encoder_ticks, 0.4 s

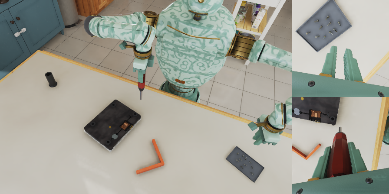R joints 120 34 -78 108 -119 133 109, 451 -131 1055, 0 0 -100, -98 -17 0, 30. L joints 138 77 -128 111 -116 102 -75, 449 417 898, -1 -1 -100, -96 -26 1, 15. Torso joints 218. Base. Camera 1017 98 1671, -59 -21 -78, -39 92 4
3414,2438,1159,3275,696,3563,3285,30,3624,2927,595,3311,733,3208,1189,15,218,0,0,2048

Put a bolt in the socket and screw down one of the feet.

3418,2437,1160,3274,698,3565,3283,20,3466,2822,596,3140,816,3011,942,11,218,0,0,2048
